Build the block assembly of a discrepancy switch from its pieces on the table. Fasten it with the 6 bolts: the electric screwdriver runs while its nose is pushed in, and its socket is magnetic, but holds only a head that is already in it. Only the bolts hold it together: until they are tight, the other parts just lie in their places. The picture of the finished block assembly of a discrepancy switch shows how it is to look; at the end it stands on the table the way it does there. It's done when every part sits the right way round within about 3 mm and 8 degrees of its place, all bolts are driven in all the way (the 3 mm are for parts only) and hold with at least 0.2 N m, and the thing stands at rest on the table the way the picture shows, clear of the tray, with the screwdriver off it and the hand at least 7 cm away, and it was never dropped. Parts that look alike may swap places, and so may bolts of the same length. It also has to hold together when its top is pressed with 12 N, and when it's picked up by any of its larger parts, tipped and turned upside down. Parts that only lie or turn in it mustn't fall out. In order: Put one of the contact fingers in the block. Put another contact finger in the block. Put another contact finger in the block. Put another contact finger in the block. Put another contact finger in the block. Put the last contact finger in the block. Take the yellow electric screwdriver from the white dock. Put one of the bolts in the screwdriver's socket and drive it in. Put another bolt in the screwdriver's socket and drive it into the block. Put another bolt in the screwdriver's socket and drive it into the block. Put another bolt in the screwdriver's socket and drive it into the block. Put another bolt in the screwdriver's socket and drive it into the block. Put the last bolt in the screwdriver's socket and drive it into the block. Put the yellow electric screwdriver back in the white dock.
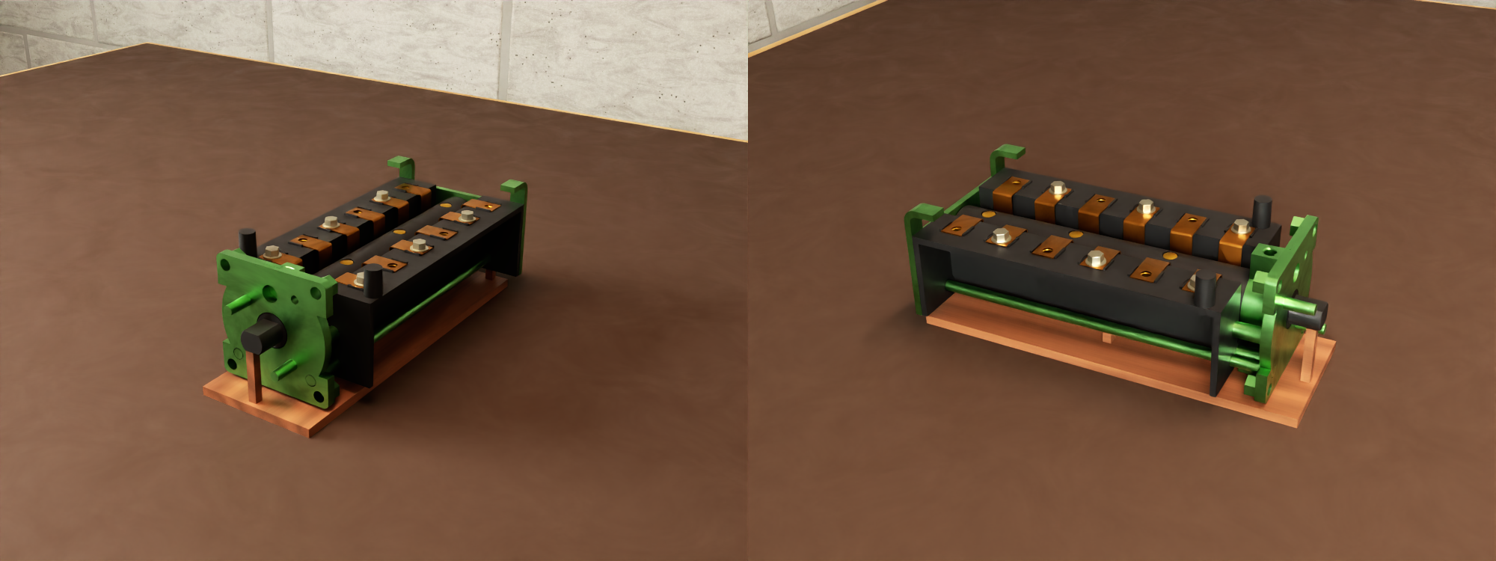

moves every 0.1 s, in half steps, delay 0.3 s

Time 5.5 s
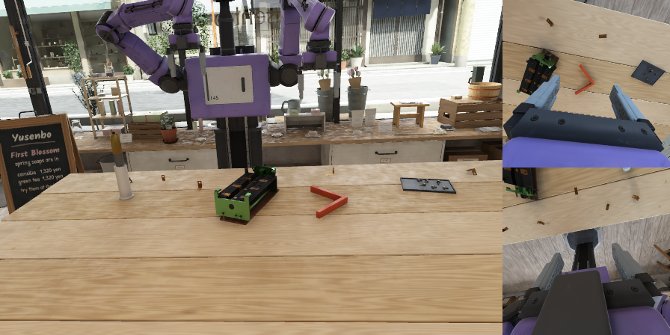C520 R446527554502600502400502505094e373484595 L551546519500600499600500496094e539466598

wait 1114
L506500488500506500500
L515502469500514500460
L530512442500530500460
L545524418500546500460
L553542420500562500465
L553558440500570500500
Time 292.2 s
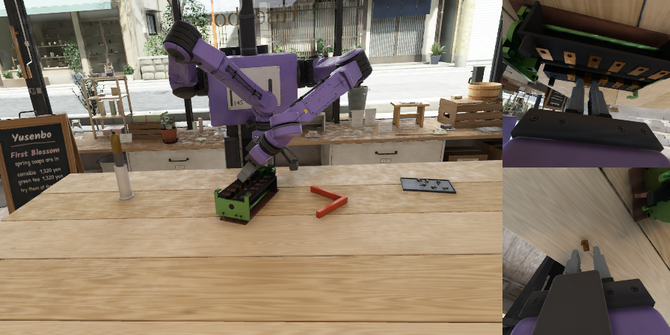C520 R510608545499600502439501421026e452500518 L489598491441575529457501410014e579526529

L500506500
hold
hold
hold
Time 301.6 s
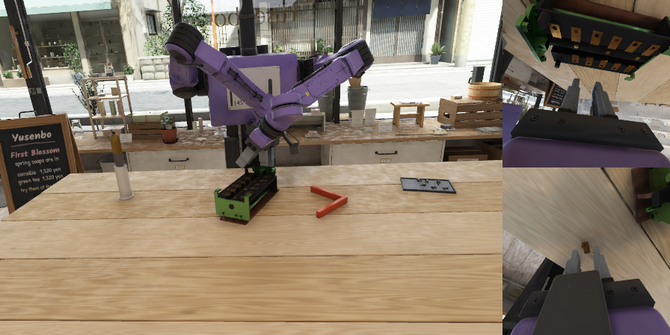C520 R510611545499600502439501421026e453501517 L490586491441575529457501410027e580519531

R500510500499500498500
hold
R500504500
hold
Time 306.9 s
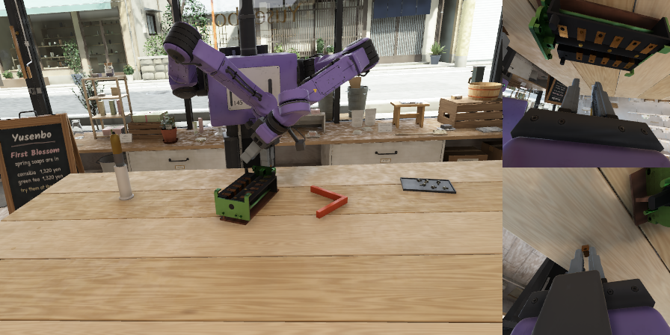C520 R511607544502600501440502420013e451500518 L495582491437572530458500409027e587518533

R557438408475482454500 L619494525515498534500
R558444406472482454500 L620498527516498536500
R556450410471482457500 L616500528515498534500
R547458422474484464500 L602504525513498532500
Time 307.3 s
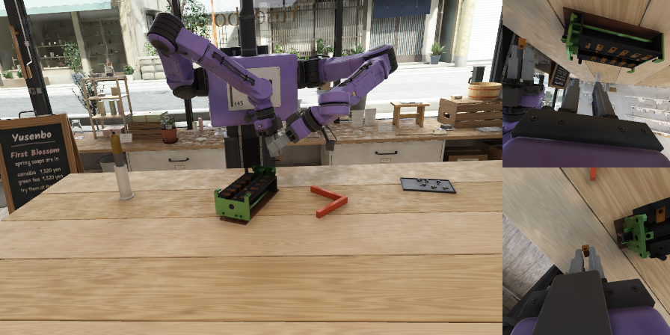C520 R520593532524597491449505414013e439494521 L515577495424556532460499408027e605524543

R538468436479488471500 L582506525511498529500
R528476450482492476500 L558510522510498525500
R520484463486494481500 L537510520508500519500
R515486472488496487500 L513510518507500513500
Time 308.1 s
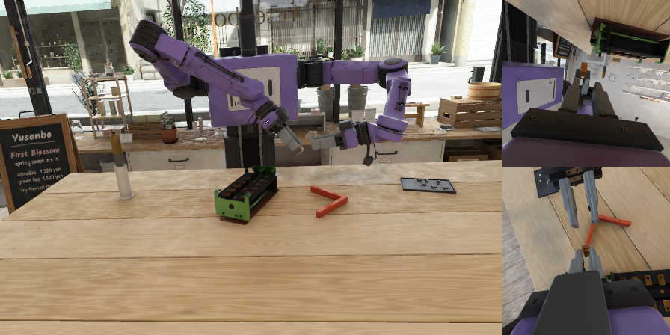C520 R534580509561575475464498407013e427498518 L544579503409524535464498407027e620536559

hold
hold
hold
hold
hold
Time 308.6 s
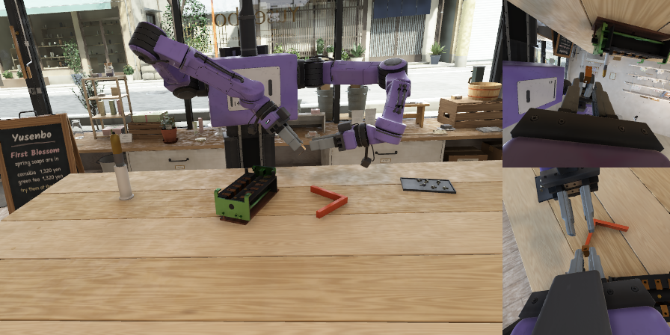C520 R534579507562574473464497407013e427499518 L543579504409523535464499407027e620536559

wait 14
L497502502
L492502503
L488504504
L488504504
L488506504
L488504504
L486504505
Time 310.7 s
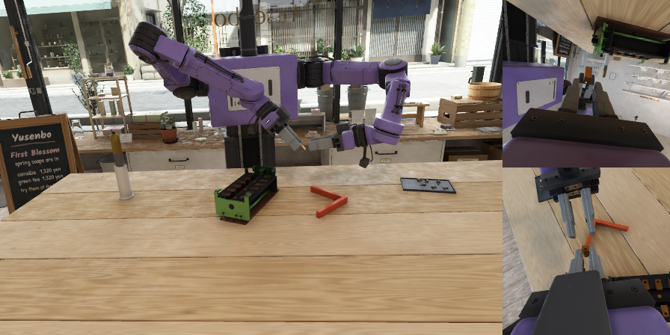C520 R534579507562574473464497407013e427499518 L541580505409523535464499407027e620536559

L486502505
L488504504
L490502503
L492502503
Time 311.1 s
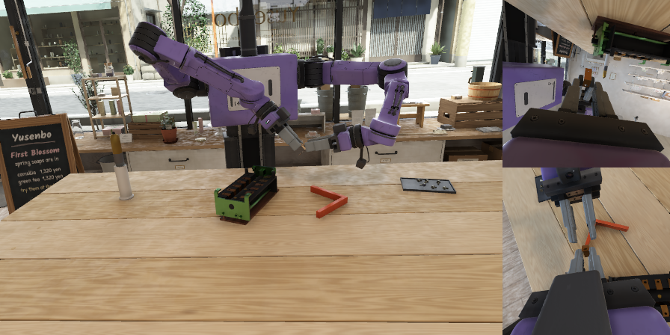C520 R534579507562574473464497407013e427499518 L539580506409523535464499407027e620537559

L494502502
hold
L498500501
hold
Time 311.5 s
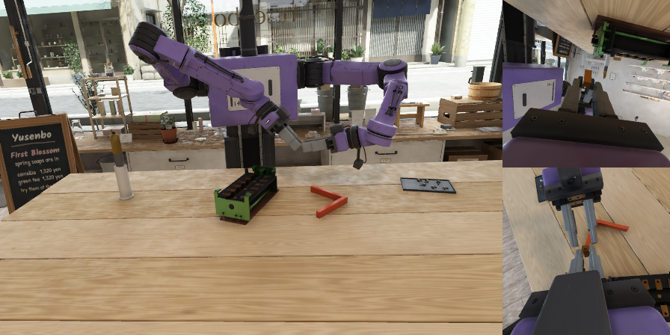C520 R534579507562574473464497407013e427499518 L537581506409523535464499407027e620537558

L500498500501500502497
L500500500
L500500500500500500497
hold
L500500500500500500497
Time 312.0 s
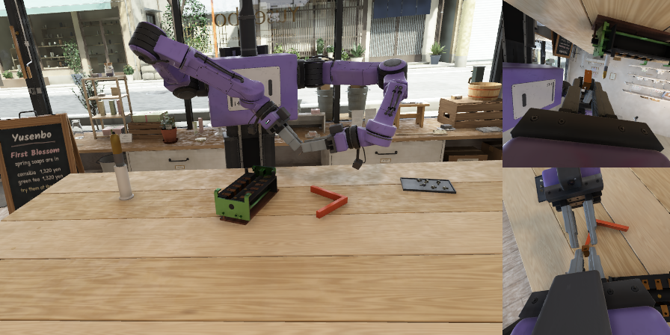C520 R534579507562574473464497407013e427499518 L537581506409523535464499407025e620537558

hold
L500500500500500500497
hold
L500498500500500500497
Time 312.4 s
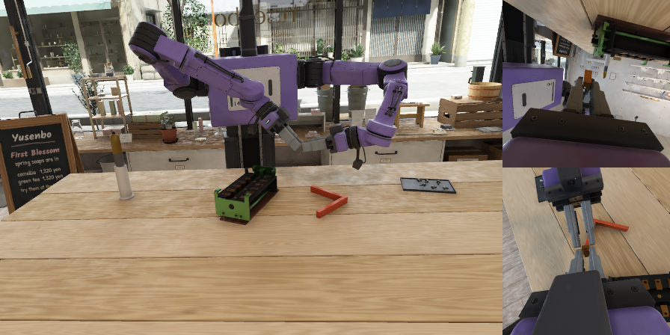C520 R534579507562574473464497407013e427499518 L537581506409522535464499407018e620537558

hold
hold
R500500500
hold
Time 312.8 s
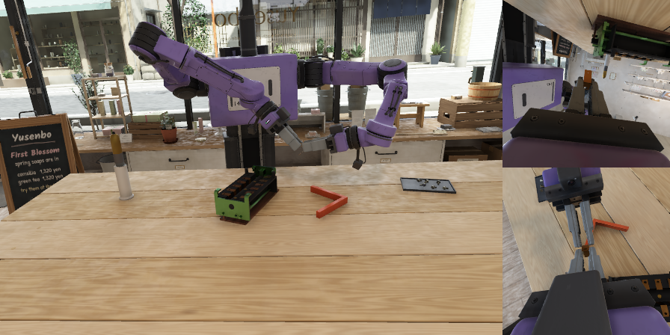C520 R534579507562574474464497407013e427499518 L537581506409522535464499407014e620537558

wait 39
R500500500500500500513
hold
hold
hold
hold
hold
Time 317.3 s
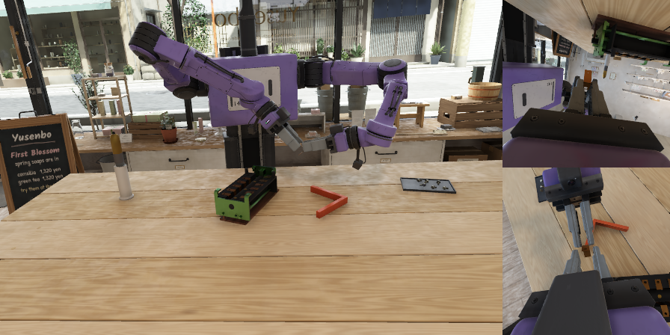C520 R534579507562574473464497407026e427499518 L537581506409522535464499407014e620537558

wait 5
R497496502
R489486505
R483480507
R480476510 L498500501
R484482509
hold
R498498501
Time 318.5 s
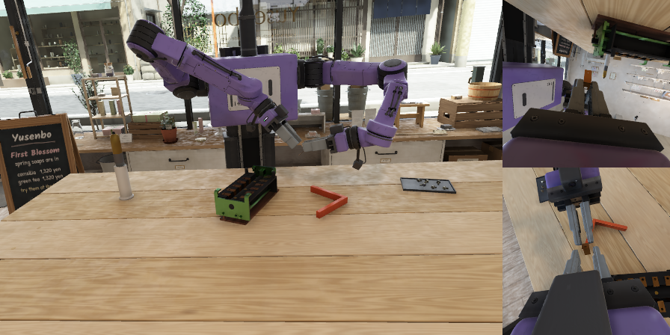C520 R532577508562574473464497407026e425497519 L537581506409522535464499407014e620537558

hold
hold
hold
hold
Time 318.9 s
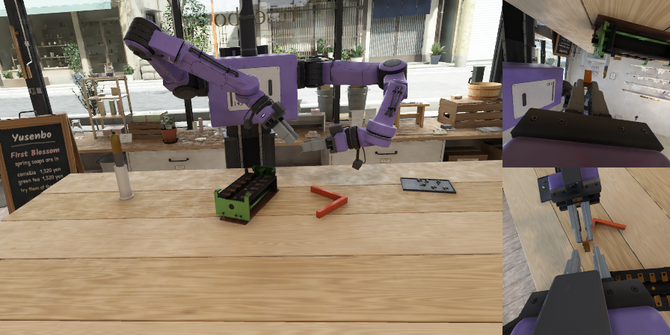C520 R531575509562574473464497407026e423495521 L537581506409522535464499407014e620537558

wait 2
R502498499500500497500
R506490501503498493500
R514478502504496485500e486508498
R523462505505492477500e480508500
R530446508507490468500e473510500
R532432514509486461500e464516501 Le501506502
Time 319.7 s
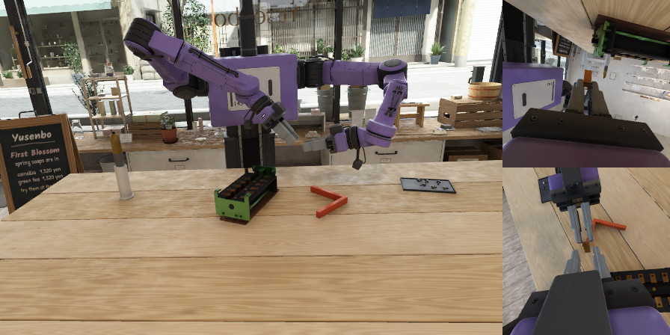C520 R531575509563573474464498407026e423496521 L537581506409522535464499407014e620537558

R530418521513480456500e455520503
R522410531516474454500e449524505
R510404537517468456500
R492406547517462458500
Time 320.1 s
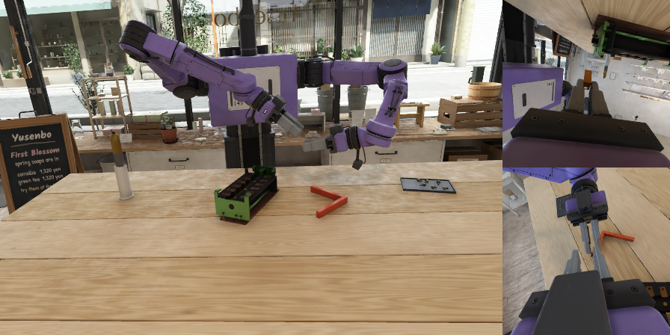C520 R535568510574564479468506405026e419497521 L537581506409522535464499407014e620537558

R472412554517456466500e433538513
R452428559517452476500e430542519
R430454560515448489500e429544521
R408482557511450505500e431544527
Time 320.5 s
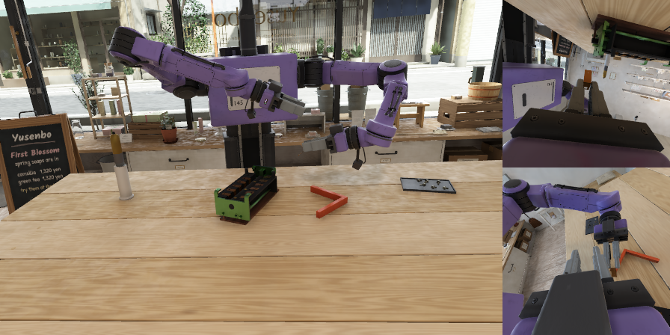C520 R538550516592540500491522403026e409501522 L537581506409522535464499407014e620537559

R391510547504452519500e432546532
R376540530498460536500e435546537
R364566509493468549500e439546539
R352584486490480561500e443542544
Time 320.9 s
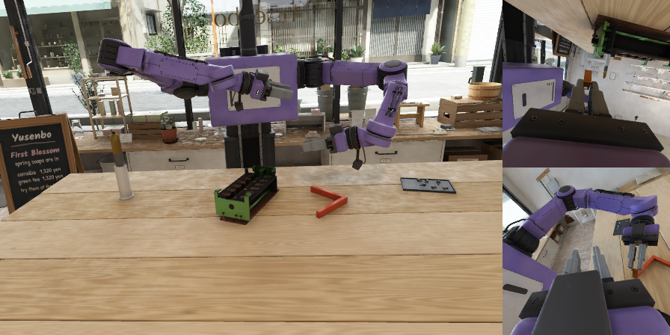C520 R527540526591529531522531407026e397508526 L537581506409522535464499407014e620537559

R344594464484494570500e447540546
R338598446479506577500e452538547
R335592431474516577500e458534545
R334582423473524576500e463532544
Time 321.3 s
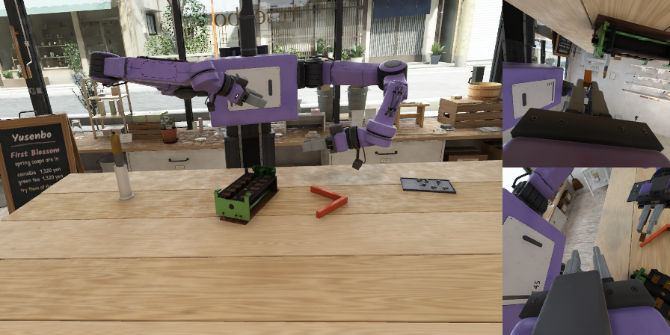C520 R505549530572551547532536412026e385516533 L537581506409522535464499407014e620538559

R336568419474532573500
R342552421473536569500e475526540
R354538427473536561500
R370524439476534552500
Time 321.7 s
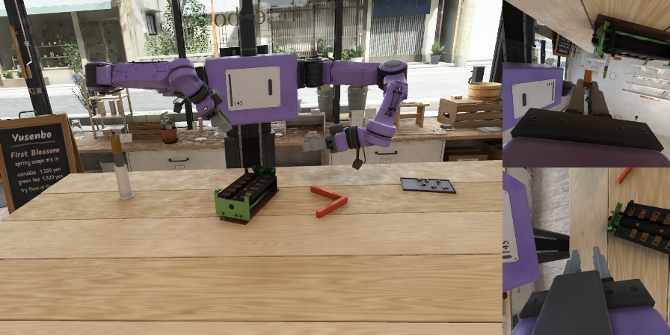C520 R477566519545583533509533406026e376523542 L537581506409522535464499407014e620537559

R391512451479530542500
R413506464482524533500
R438504476486516525500
R465502486492510516500
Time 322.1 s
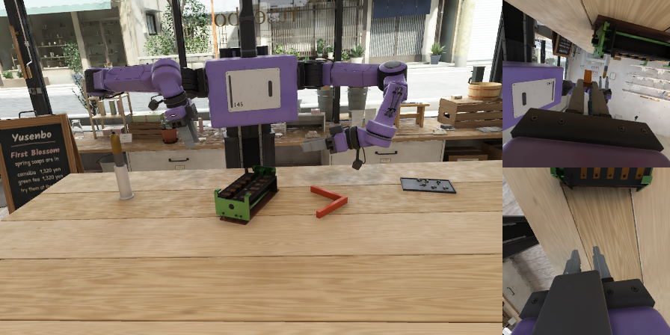C520 R451574506516598512479516404026e372528550 L537581506409522535464499407014e620538559

R485500493
hold
hold
hold
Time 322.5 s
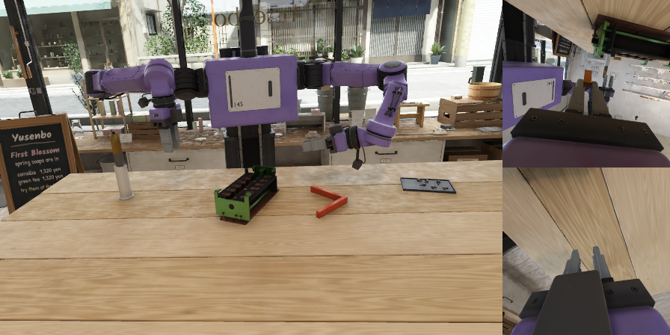C520 R438576501501600502466503406026e370529553 L537581506409522535464499407014e620538559

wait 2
L508500497500500497500
L519500489498502494500
L499498486493502483500
L457498489485504466500
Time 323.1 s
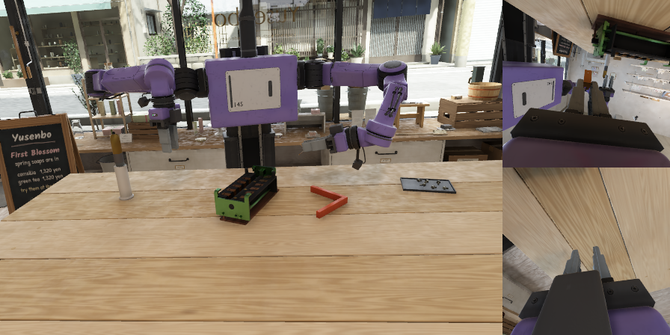C520 R438576500500600502465502406026e370529553 L537581506409522535464499407014e620538559

L415496495482504454500
L394498500478504449500
L390500501478504449500
L389506503477504450500
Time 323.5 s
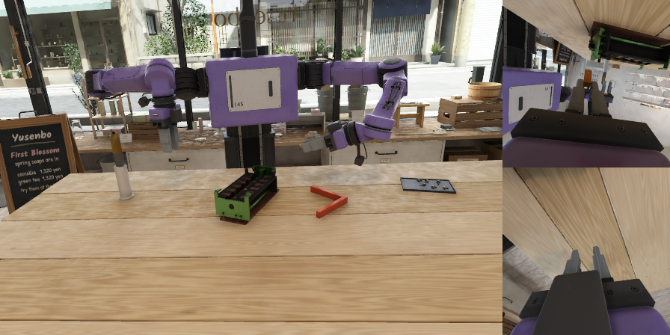C520 R438576500499600502465502406026e370529553 L535581504413535535462499408014e619535557

L392512504478504452500
L395520504479504454500
L409526504482502458500e402442450
L426534504485502466500
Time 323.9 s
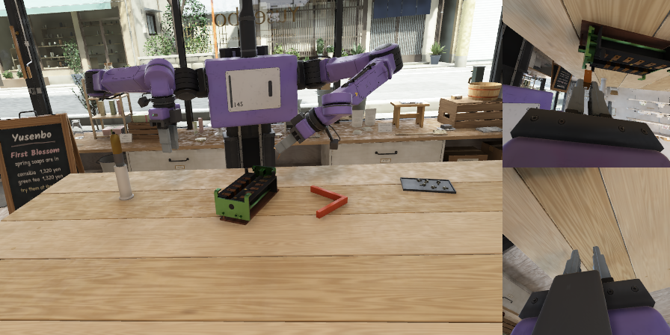C520 R438576500499600502465502406026e370529553 L518581504427561532459500409014e610524548

L448536503490500475500
L467536502492500486500
L481532501495500494500
L491526501498500497500
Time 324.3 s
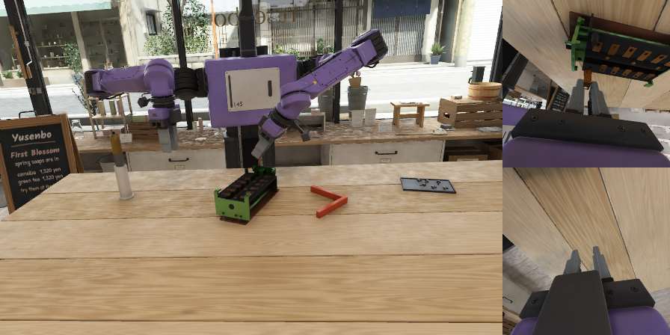C520 R438576500500600502465502406026e370529553 L500586505448582525457501410014e593513539

L497518500
hold
hold
hold
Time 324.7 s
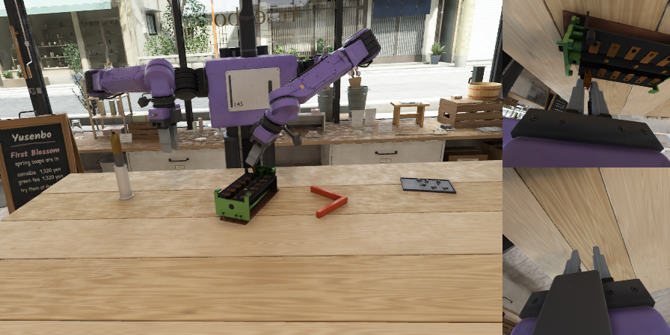C520 R438576500499600502465502406026e370529553 L496591505453585523457501410014e586512536

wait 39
L500502500
L498508501
L498512501
L500514503499500498500
L501514502
L500514503
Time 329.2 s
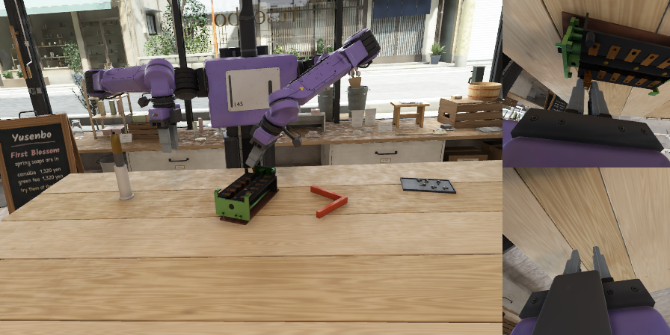C520 R438576500500600502465502406026e370529553 L496593505453585523457501410014e586512535

L498514501
L498514501
L500514500
L500514500
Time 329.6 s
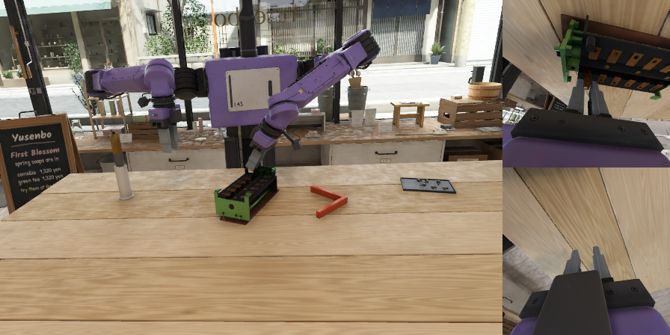C520 R438576500500600502465502406026e370529553 L496595505454586523457501410014e585513535

L500512500499500498500
L498512501
L498510501
L498510501
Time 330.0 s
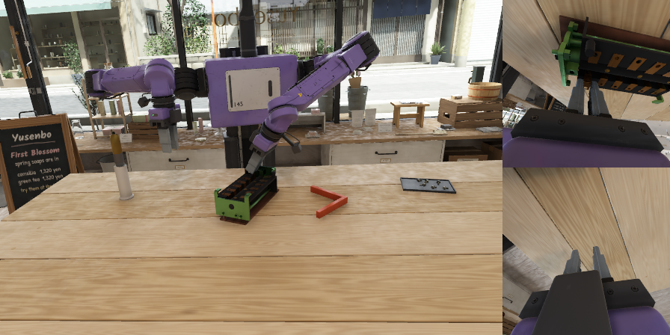C520 R438576500500600502465502406026e370529553 L496598505453586523457501410014e585514534

L500508500
L500506500
hold
hold
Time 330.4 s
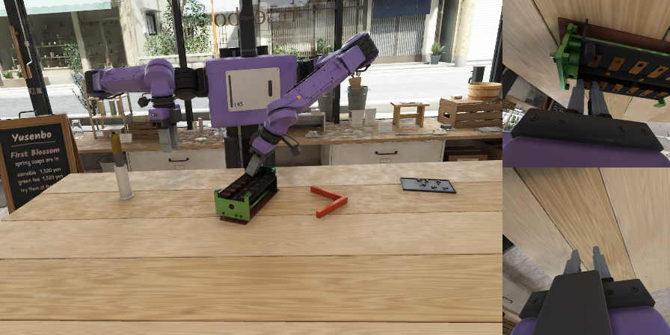C520 R438576500500600502465502406026e370529553 L495600505454586522457500410014e584515534

L500500500
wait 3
L500500500500500500503
hold
hold
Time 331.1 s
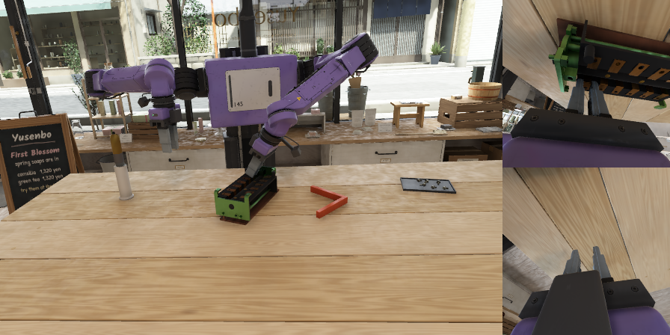C520 R438576500500600502465502406026e370529553 L495601505454586522457500410014e584515534

L500498500
L500494500
L500488500
L500482500500500500510
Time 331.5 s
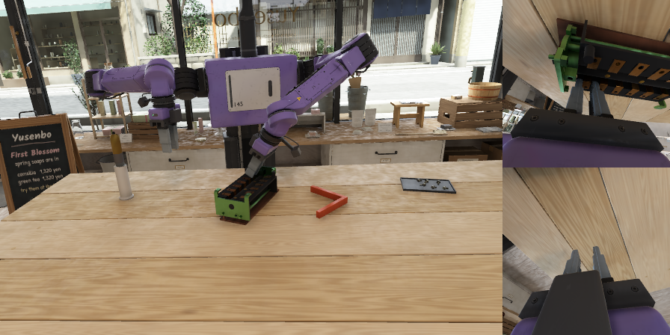C520 R438576500500600502465502406026e370529553 L495601505454586522457500410017e584515534

L503470500
L504460499
L504454499
L503452498
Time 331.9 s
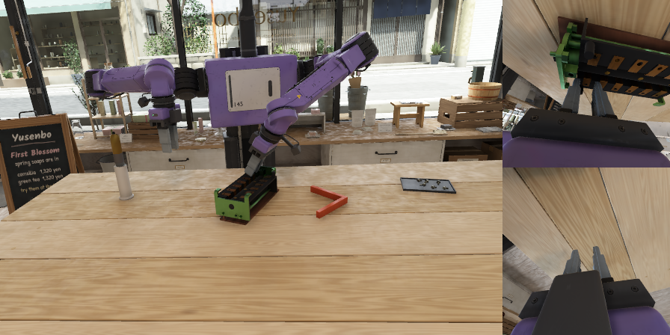C520 R438576500500600502465502406026e370529553 L495599505454586522457500410027e584514534

L502456499
L502464499
L501478502
hold
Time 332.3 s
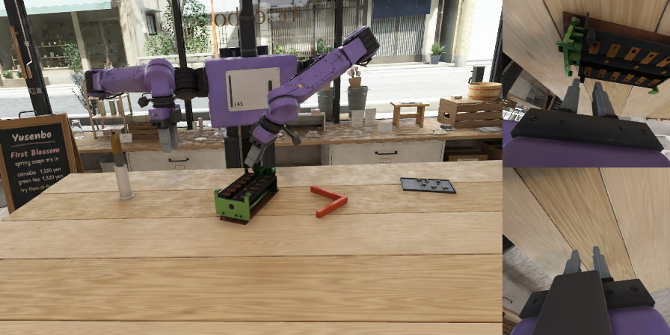C520 R438576500500600502465502406026e370529553 L496591505454586522457500410027e585510536

L500496500
hold
hold
hold
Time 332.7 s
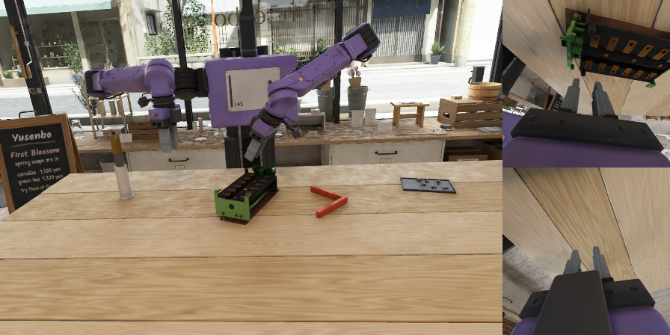C520 R438576500500600502465502406026e370529553 L496587505454586522457500410027e586508537

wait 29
R500498500 L500498500
R500488500 L500488500
R500472500e500474500 L500472500e504478499
R501454502e500452500 L500454500e503458498
R501440502e500434500 L501440502e502440496
R501438502e500436500 L501440502e500436497
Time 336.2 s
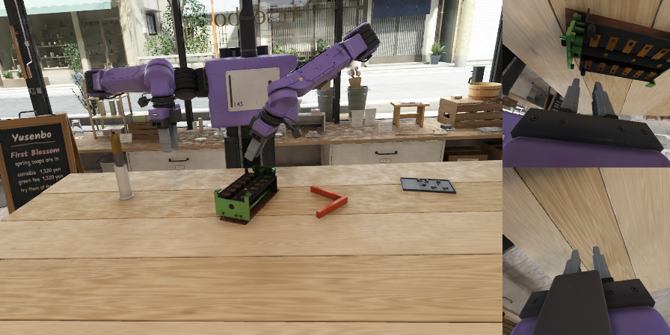C520 R438575500500600502465502406026e370529553 L496586505454586522457501410027e586508537

R500446500e500444500 L501446502e500442497
R500460500 L500460500
hold
hold
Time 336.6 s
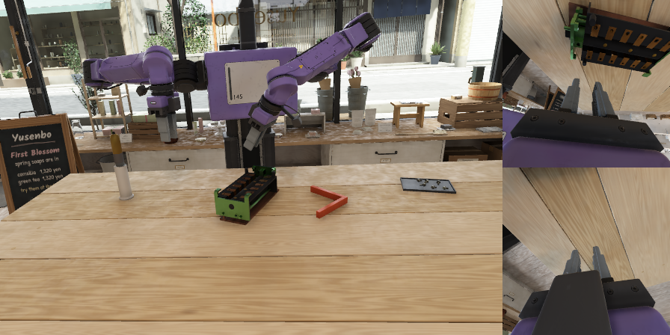C520 R438566500500600502465502406026e371519553 L496577505454586522457500410027e586499538

hold
hold
hold
hold
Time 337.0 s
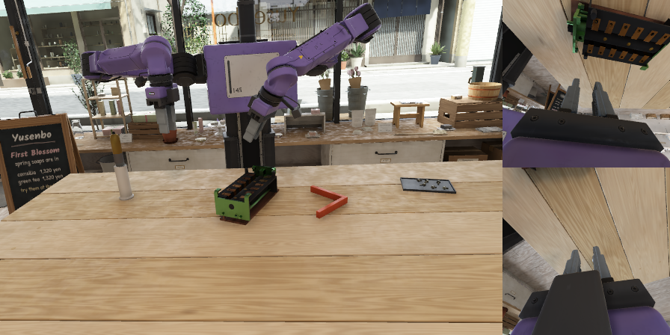C520 R438561500500600502465502406026e371515553 L496572505454586522457501410027e586494538

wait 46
R498496501 L507496500502498499500
R496488501500504500500 L522488499502494496500
R492478503500508500530 L549484499504488492497
R488464504500512500500 L580488499506478488500
R480454507500518500500 L608498499510470483497
R473444507500524500500 L624506497510464480500
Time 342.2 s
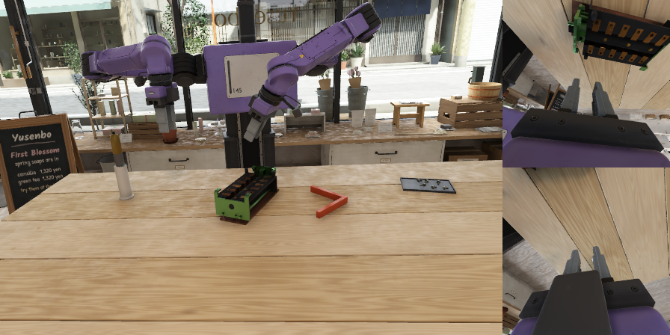C520 R438560500500600502465502406026e371515553 L497571505455586522458501409027e587494538

R465440510500532500500 L628512497510464480497
R459438512500536500500 L629520498510464480500
R455440513500540500500 L628524499510464480497e549494548
R451446511501542502500 L630526500510462480500
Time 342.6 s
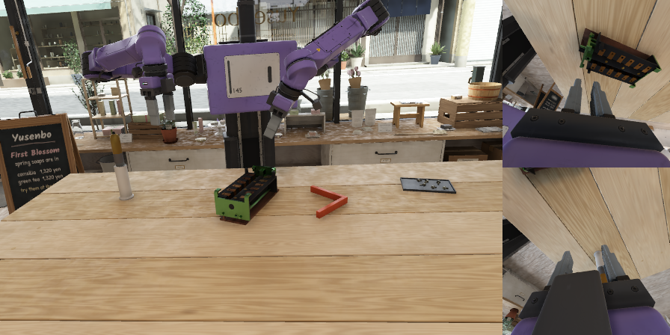C520 R434553501500600502456502410056e370515555 L514570504459589519474509404021e595489546

R449452512501544502500 L630528500508462480500
R448460513501544502500 L629530498508462480500
R449468515500546500500 L626532498506462481500
R449478515503546500500 L625532499506462481500e532504538
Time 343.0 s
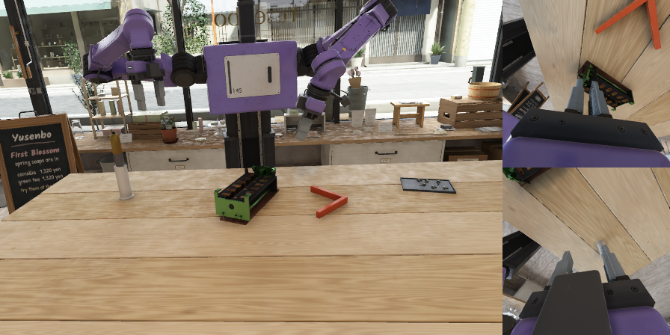C520 R426542503501600502436502423056e368517559 L537574504465592516498516401015e604487555

R452486512503542500500 L618530499504464482503
R461494511503534500500 L598526499504470485500
R469498508500528500500 L578522498502478489497
R473502507501524502500 L565518498501482492500
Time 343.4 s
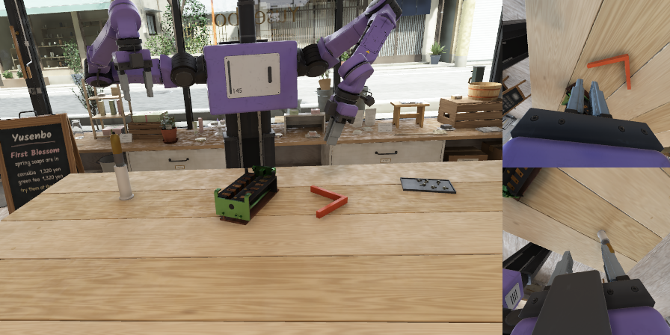C520 R417536505502600502418502443056e367521563 L559579504471595512523519404015e610487563

R471502508500524503500 L566518499501480492500
R465510510501530502500 L586524500502474489500
R458518513500538500500 L606530500502466486500
R452528515500544500500e494510553 L619534498501462484500e518512519
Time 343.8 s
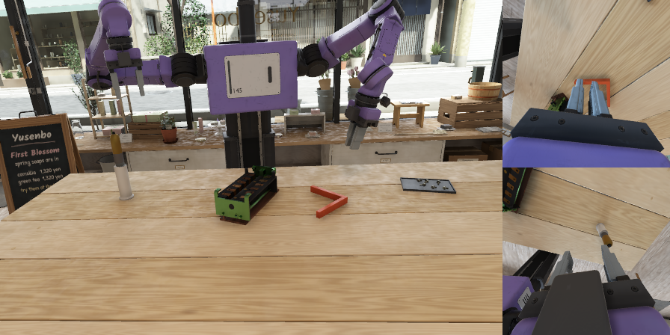C520 R410535507502600502408503460056e366523567 L575583504476597510539519410015e614488567

R449536515500544500500 L622536498501462484503
R451546513501542502500 L623540500501462484500
R455552513500538500500e500516552 L623544500499462486497
R463554510500532500500 L620544500498462484500
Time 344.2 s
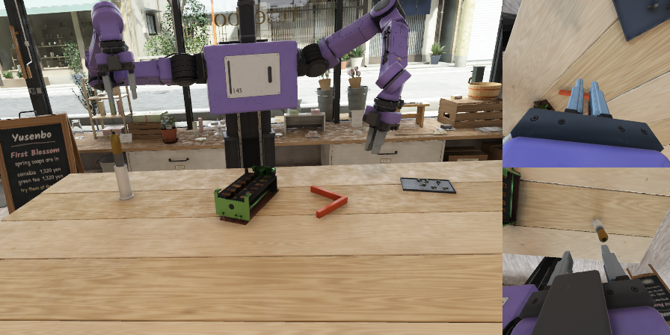C520 R403538509502600502402503481056e365524573 L592588504481598507556516419015e616489570

R469552508500526500500 L619544498497462485500
R479544505500520500500 L619546498497462485500
R484538504498514501500 L615550499496464488500e513536491
R490532503498510501500 L602550498497468490500
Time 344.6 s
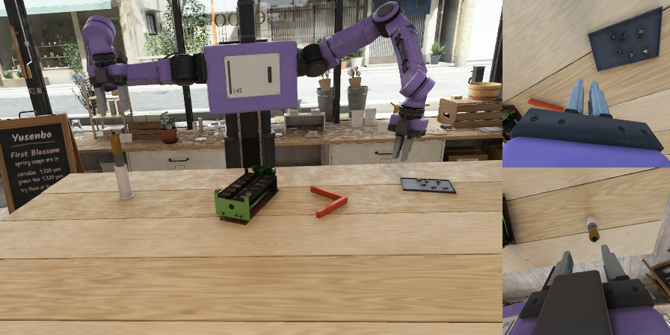C520 R395545511503600502400503503056e365527583 L611594504488599504573512432015e619493572

R491526501500506500500 L582548498496474491500
R496520501500504500500 L560540498497480492503
R496518501500504500500 L540534498498486494500
R498516501 L525526497498492497497
